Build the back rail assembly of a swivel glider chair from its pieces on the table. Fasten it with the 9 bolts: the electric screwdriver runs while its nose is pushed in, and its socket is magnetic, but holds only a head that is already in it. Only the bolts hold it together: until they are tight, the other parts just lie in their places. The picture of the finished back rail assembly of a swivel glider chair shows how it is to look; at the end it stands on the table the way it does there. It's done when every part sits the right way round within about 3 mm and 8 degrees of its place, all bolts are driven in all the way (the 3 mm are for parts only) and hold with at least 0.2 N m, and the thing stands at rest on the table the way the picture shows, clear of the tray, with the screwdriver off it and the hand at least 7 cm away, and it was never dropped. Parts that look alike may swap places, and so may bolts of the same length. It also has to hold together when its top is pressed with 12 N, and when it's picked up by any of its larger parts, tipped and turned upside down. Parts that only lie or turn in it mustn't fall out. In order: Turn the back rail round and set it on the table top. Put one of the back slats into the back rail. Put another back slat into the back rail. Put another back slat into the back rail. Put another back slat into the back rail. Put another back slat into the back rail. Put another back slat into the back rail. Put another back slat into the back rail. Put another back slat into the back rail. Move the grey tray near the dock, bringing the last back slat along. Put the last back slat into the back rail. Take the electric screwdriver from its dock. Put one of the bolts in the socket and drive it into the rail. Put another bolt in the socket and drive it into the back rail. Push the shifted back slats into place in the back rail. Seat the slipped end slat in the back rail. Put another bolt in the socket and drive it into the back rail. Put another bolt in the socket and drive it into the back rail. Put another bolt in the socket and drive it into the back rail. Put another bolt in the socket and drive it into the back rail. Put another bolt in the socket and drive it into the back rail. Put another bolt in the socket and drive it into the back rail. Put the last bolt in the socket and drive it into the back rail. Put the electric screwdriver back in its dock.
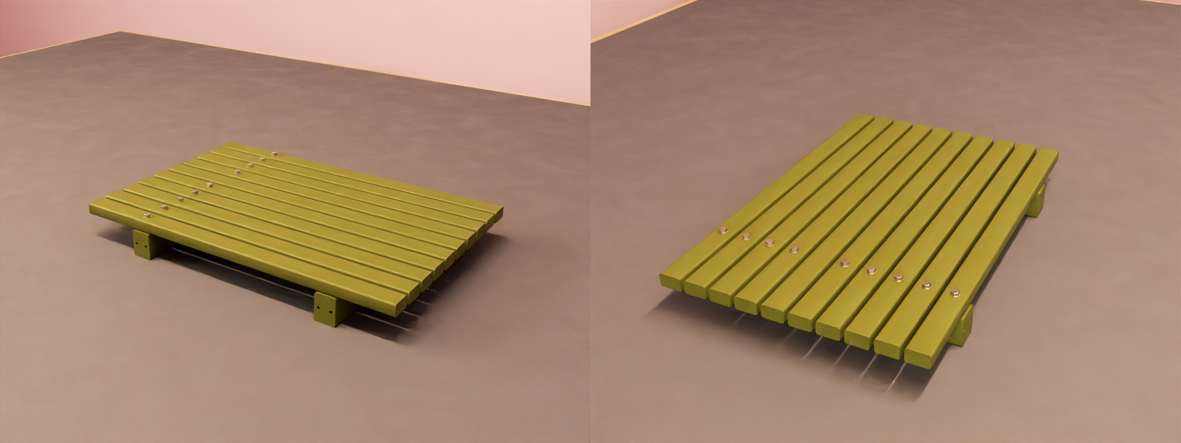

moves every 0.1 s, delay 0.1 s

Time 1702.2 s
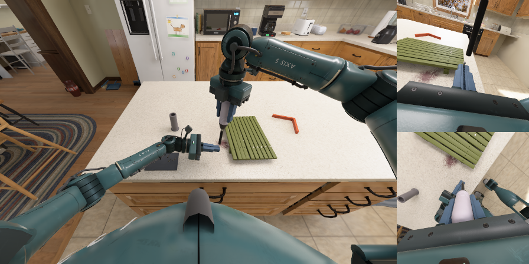C545 R524574341501600501570501428033e590535307 L525617341599512497497500400002e422595287 E500545

R503506502
R501508501
R500508500
R500505500 L499499500
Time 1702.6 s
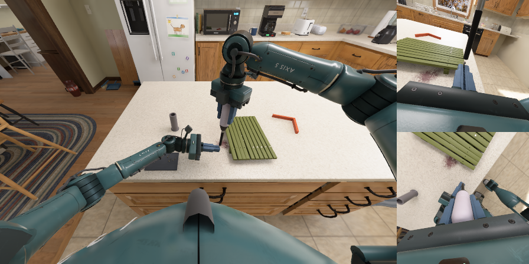C545 R525577341501600501570501428033e590537307 L525617341599512497497500400002e422595287 E500545

R500503500500498500500
R500501500500494500500
R500500500500488500500
R500500500500484500500
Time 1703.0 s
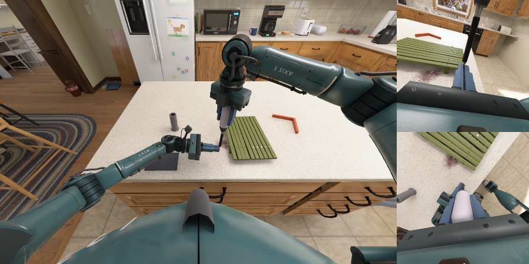C545 R525579342500600502574501433033e591537307 L525617341599513497497500400002e422595287 E500545

R500500500500479500500
R499500500500475500500
R499500499500471500500
R500500499500469500500
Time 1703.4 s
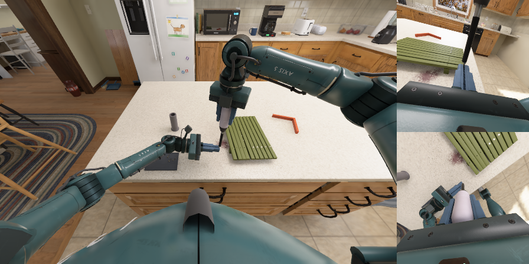C545 R525579342500600502594501466033e591538307 L525617341599513497497500400002e422595287 E500545

R501501500499468500500
R501501500499467500500
R500501500500467500500
R500500500500467500500 L500499500
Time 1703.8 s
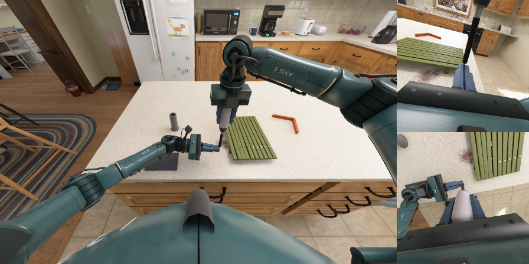C545 R525579341499600501600501508033e591538307 L525617341599513497497500400001e422595287 E500545

R500499500500467499500
R499499500500467499500
R500500500500467500500
R500500500500468500500
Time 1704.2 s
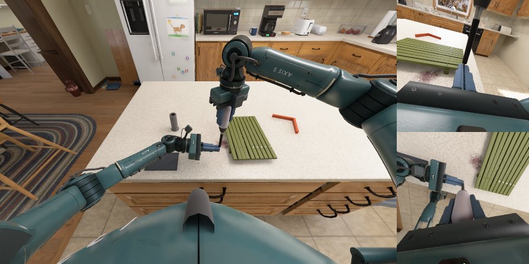C545 R524579341499600501584500554033e591539307 L525617341599512498497500400001e422595287 E500545

R500500500500484500500
R500500500500506500500
R500500499500513500500
hold
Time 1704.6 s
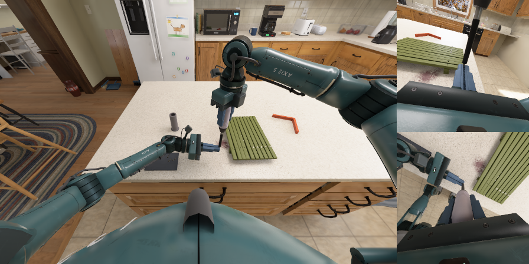C545 R525579341499600500577501564033e591539307 L525617341599513497497500400002e422595287 E500545

hold
hold
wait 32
R500500500 L500500500500500500514
R500502500 L500500500500500500506
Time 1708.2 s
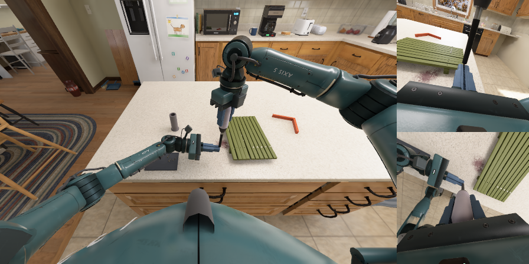C545 R525579341499600501579500562033e591539307 L525617341599513497497500400008e422595287 E500545

R500503500
hold
R500500500 L500500500500500500505
hold
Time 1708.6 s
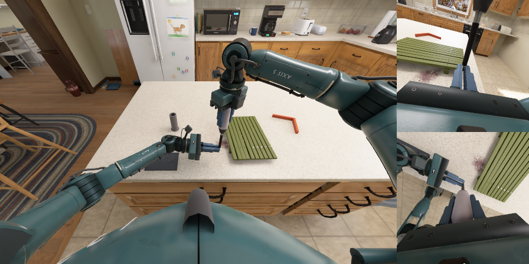C545 R524580341499600500579500562033e591540307 L525617341599513497497500400010e422595287 E500545

R500499501
R499493501
R500486500 L499500499
R503480501501502500500 L491499499501501500500
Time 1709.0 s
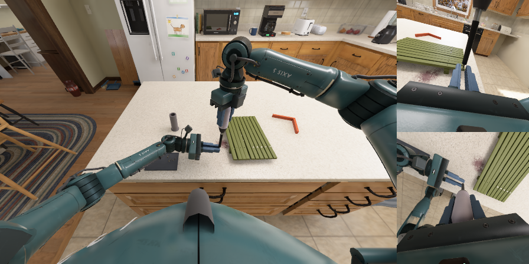C545 R524579342499600500579500562033e590539307 L525617341599513497497500400011e422595287 E500545

R507479502500504500500e504483497 L481499499502502501500
R516490506500509500500 L473502499508509507500
R525503510500514500500 L470507499515517513504
R531511511500516500500 L469511500520522516500
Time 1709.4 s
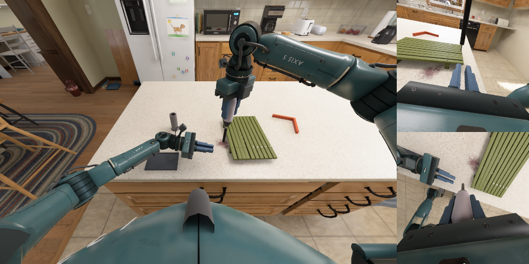C545 R529573343499600501584500554033e593534306 L517617341597520490488508401011e418593288 E500545

R533512511500517500500 L468513500521524518500
R532512510500517500500 L466512500522524519500e497470521
R532512510500517500500 L466511501522524518500
R531512511500517500500 L467511502521524518500
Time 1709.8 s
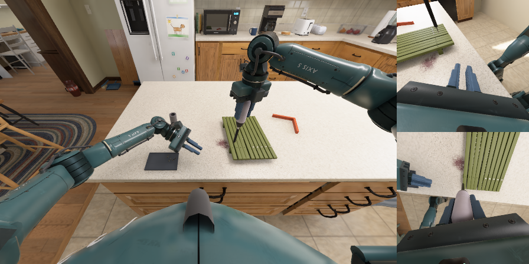C545 R543579348499600501595501531033e601537302 L503622341581550470451529418015e416581296 E500545

R531512511500517500500 L468511503521524519503
R527512509500514499500 L468511503522524519500
R522511507500512499500 L467511504522524518496
R513511504500508500500 L465510505522524518500
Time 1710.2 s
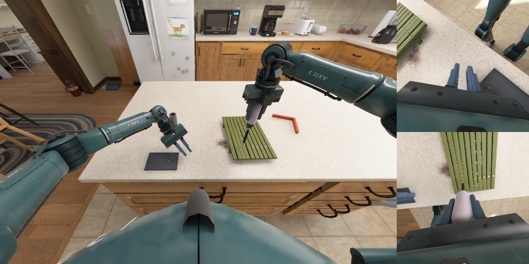C545 R555584352500600501600500509033e606540298 L489627342551579467418533452018e415572301 E500545

R506509502 L465508506521524518500
R502505500 L466507506521524519500
L467507506521523518500
L471507505519521516500
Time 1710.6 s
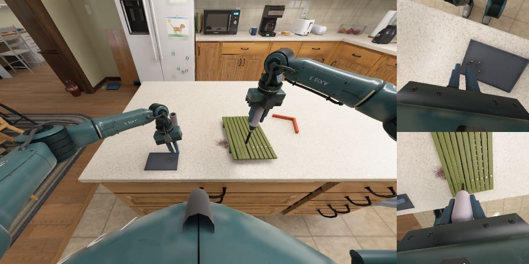C545 R558588353500600501600500504033e608542297 L472632345514598486401514498014e410563302 E500545

R499499500 L477505505515517513500
L487503504509510508500
hold
hold
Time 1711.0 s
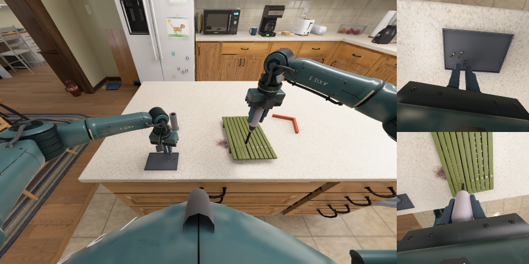C545 R558588353500600501600500504033e608542297 L465633346500600500401500515014e408561302 E500545

L500499500500500500500
hold
hold
hold
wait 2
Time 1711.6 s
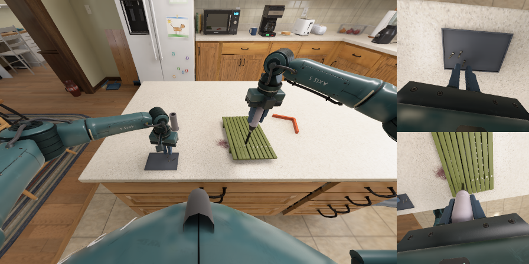C545 R558588353500600501600500504033e608542297 L465633346500600500401500515014e407560302 E500545

hold
hold
hold
hold
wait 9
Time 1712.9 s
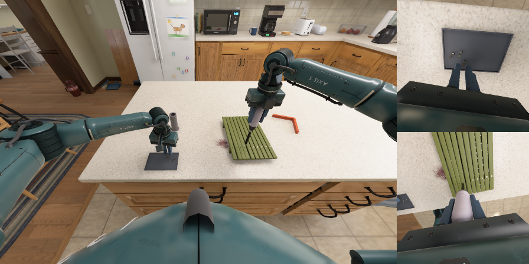C545 R558588353500600501600500504033e608542297 L465633346500600500401500516014e408560302 E500545

hold
hold
hold
hold
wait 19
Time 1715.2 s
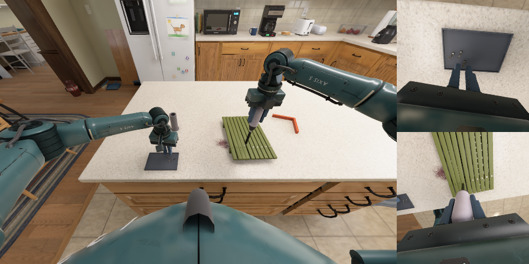C545 R558588353500600501600500504033e608542297 L465633346500600500401500516014e407560302 E500545

R500500500
R501502499501501500500
R501504499
R501505499
R500504500
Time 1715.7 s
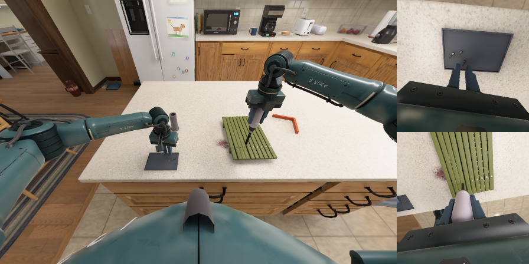C545 R558589353499600502600500503033e608542296 L465633346500600500401500516014e407560302 E500545

R500502500
hold
hold
hold
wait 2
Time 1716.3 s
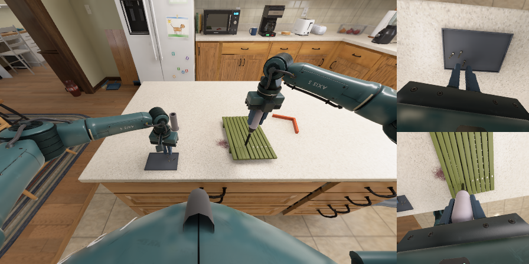C545 R558591353500600502600500503033e609543296 L465633346500600500401500516014e407560302 E500545

hold
hold
hold
hold
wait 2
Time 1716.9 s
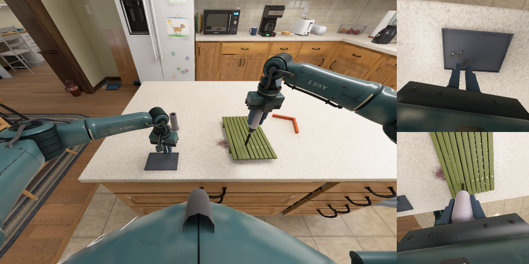C545 R558591353500600502600500503033e609543296 L465633346500600500401500516014e408560302 E500545

hold
R499499500
R499500500
hold
R500501500
R500502500
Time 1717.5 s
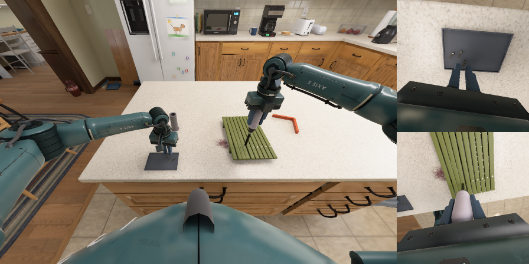C545 R558591353499600502600500503033e608543296 L465633346500600500401500516014e408560302 E500545

R500502499
R500502499
R500502499
R500502500
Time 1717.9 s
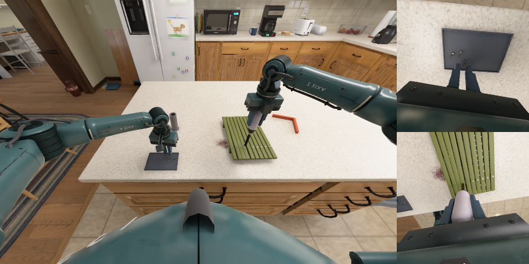C545 R558592353500600502600500503033e609543296 L465633346500600500401500516014e407560302 E500545

R500501500
hold
hold
hold
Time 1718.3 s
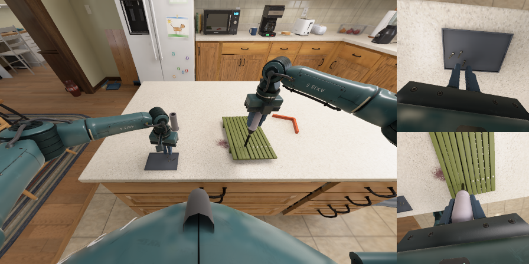C545 R558593353500600502600500503033e609544296 L465633346500600500401500516014e407560302 E500545

hold
hold
hold
hold
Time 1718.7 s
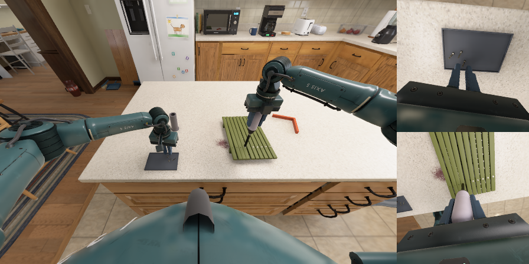C545 R558593353500600502600500503033e609544296 L465633346500600500401500516014e408560302 E500545

hold
hold
hold
hold
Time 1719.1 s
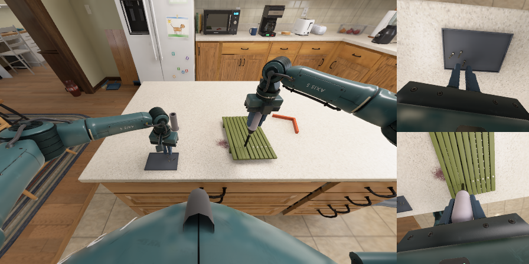C545 R558593353500600502600500503033e609544296 L465633346500600500401500516014e408560302 E500545

hold
R501499500
R502499500
hold
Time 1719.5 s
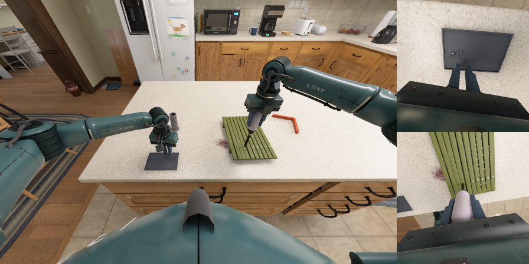C545 R558593353499600502600500503033e609544296 L465633346500600500401500516014e408560302 E500545

hold
R500498500
hold
hold
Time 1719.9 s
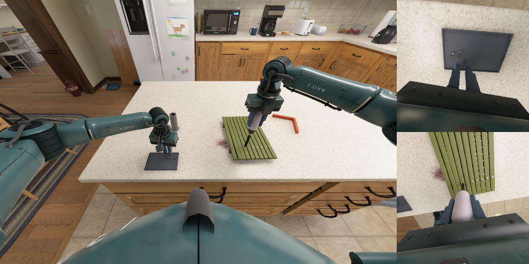C545 R559593353499600502600500503033e609544296 L465633346500600500401500516014e408560302 E500545

hold
hold
hold
hold
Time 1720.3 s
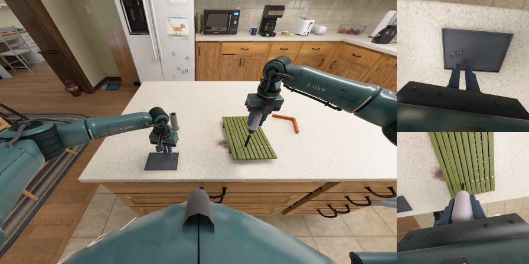C545 R559593353499600502600500503033e609544296 L465633346500600500401500516014e408560302 E500545

hold
hold
hold
hold
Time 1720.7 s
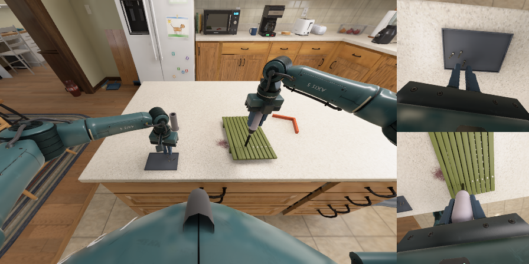C545 R559593353500600502600500503033e609544296 L465633346500600500401500516014e408560302 E500545

hold
R500501500
R500504500
R500507500
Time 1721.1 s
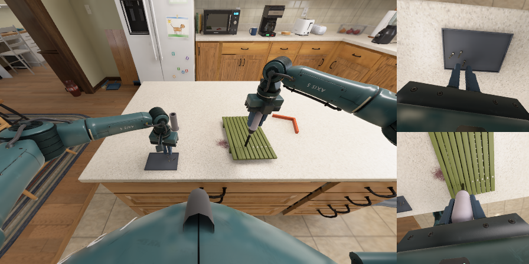C545 R559594353500600502600500503033e609544296 L465633346500600500401500516014e408560302 E500545

R500507500
R500508500
hold
R500505500
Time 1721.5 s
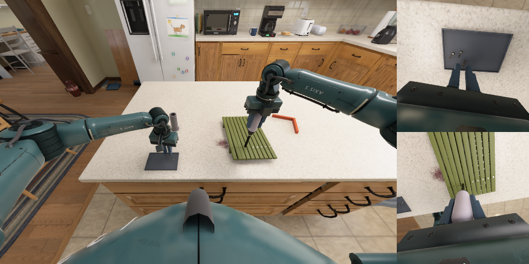C545 R559595353500600502600500503033e609545296 L465633346500600500401500515014e408560302 E500545

hold
hold
R500505500
hold
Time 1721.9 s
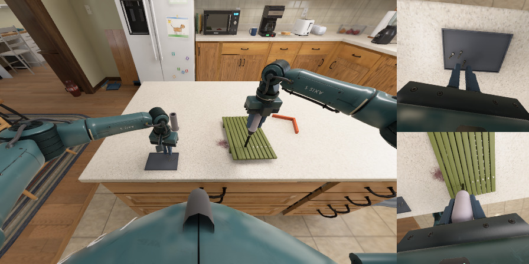C545 R559595353500600502600500503033e609545296 L465633346500600500401500515014e408560302 E500545

R500506500
hold
hold
hold
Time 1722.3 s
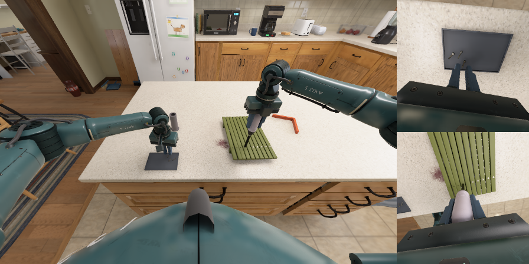C545 R559595353500600502600500503033e609545296 L465633346500600500401500516014e408560302 E500545

hold
hold
hold
hold
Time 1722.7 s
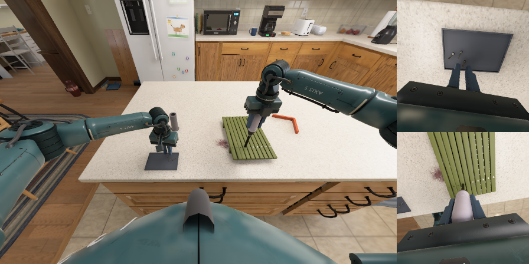C545 R559595353500600502600500503033e609545296 L465633346500600500401500516014e408560302 E500545

R500505500
hold
Re499513500
R500505500
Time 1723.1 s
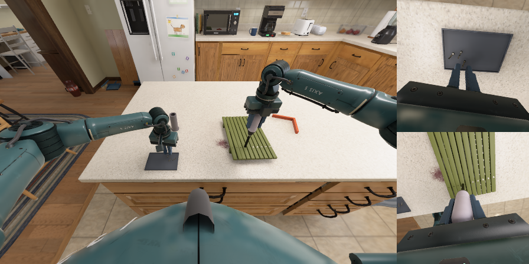C545 R559595353500600502600500503033e609545296 L465633346500600500401500516014e408560302 E500545

R500506500
hold
hold
R500506500
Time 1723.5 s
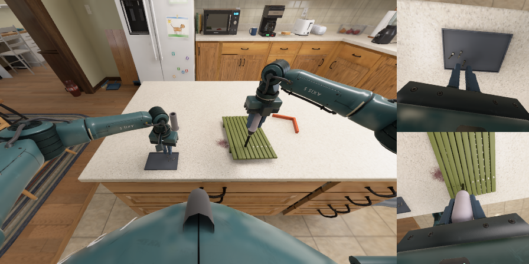C545 R559595353500600502600500503033e608547296 L465632346500600500401500515014e407560302 E500545

hold
hold
hold
hold
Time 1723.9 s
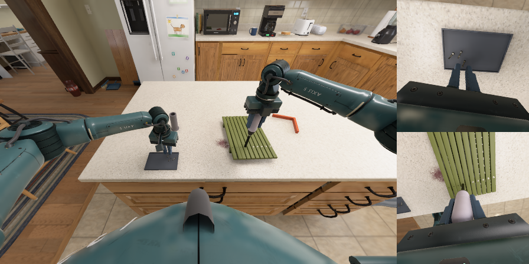C545 R559595353500600502600500503033e608547296 L465632346500600500401500515014e407560302 E500545

R500506500
hold
hold
hold
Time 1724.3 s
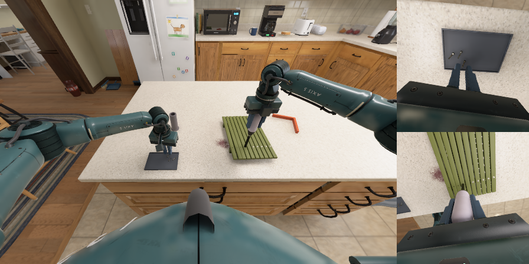C545 R559595353500600502600500503033e608547296 L465632346500600500401500515014e407560302 E500545

R500506500
hold
hold
hold
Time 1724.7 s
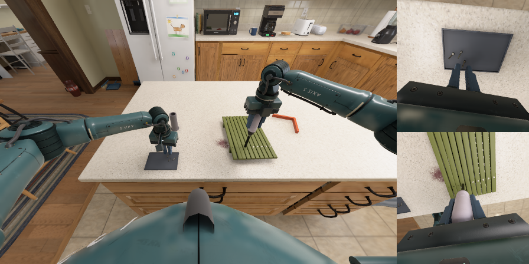C545 R559596353500600502600500503033e608547296 L465632346500600500401500516014e407560302 E500545

R500506500
hold
hold
hold
